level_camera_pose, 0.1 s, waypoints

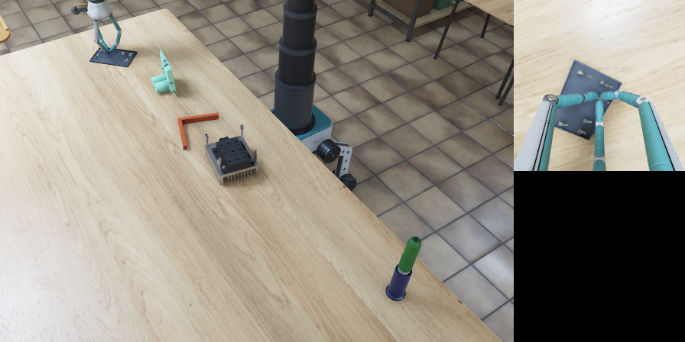R -534 1127 1705, 0 100 1, 28 -1 96, 6, tips 0 -11 199, 8 5 198, -7 4 198. Base. Camera 1141, 1 72 69, 100 -1 0
R367782676500600501528499596006t500500500i500500500m500500500 B500500500

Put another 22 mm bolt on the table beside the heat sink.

R367780676500600501528499596000t500502500i498499499m503497499
